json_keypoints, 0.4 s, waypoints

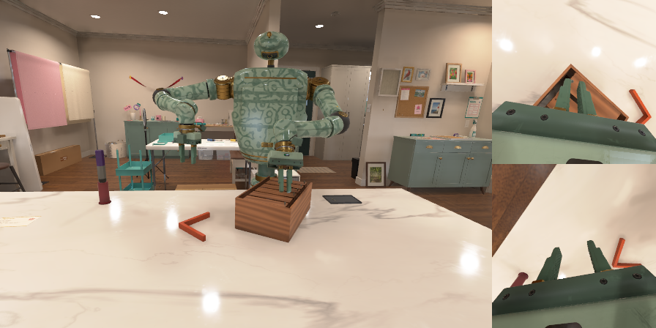R 379 -331 187, 0 0 -100, 34 94 0, 48. L 615 70 163, 53 3 -85, 16 -98 6, 13. Base. Camera 1384 17 417, -97 -10 -23, -10 99 2
{"right": {"points": [378.8, -331.3, 306.8, 367.3, -363.1, 186.8, 390.3, -299.5, 186.8]}, "left": {"points": [551.3, 66.3, 264.4, 617.3, 54.1, 163.6, 611.9, 86.8, 161.6]}, "base": [0.0, 0.0, 0.000]}

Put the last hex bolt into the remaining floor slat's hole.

{"right": {"points": [378.6, -331.1, 306.9, 367.2, -363.0, 186.9, 390.2, -299.3, 186.9]}, "left": {"points": [490.7, 97.4, 279.5, 553.2, 90.7, 175.1, 560.8, 130.8, 185.6]}}
